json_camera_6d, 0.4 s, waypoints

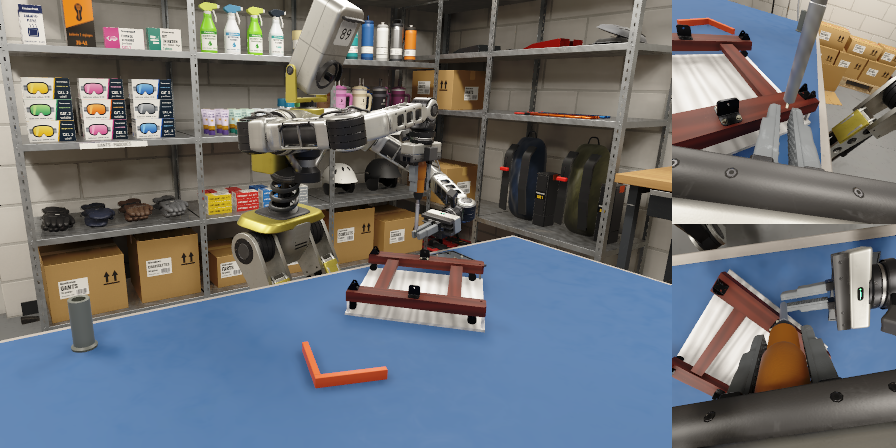R 230 -103 1395, -2 96 27, 79 -15 59, 35. L 235 29 1440, -78 35 -52, -61 -22 76, 10. Base. Camera 507, 1 -96 -26
{"right": {"position": [0.230, -0.103, 1.395], "rotation": [-0.614, -0.223, 0.757, 0.789, -0.154, 0.594], "gripper": 0.035}, "left": {"position": [0.235, 0.029, 1.440], "rotation": [-0.153, -0.909, -0.388, -0.612, -0.221, 0.759], "gripper": 0.010}, "base": [0.000, 0.000, 0.000]}

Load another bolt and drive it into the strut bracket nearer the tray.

{"right": {"position": [0.229, -0.115, 1.392], "rotation": [-0.614, -0.221, 0.758, 0.789, -0.154, 0.594], "gripper": 0.000}, "left": {"position": [0.235, 0.029, 1.440], "rotation": [-0.153, -0.910, -0.386, -0.612, -0.220, 0.760], "gripper": 0.010}, "base": [0.000, 0.000, 0.000]}
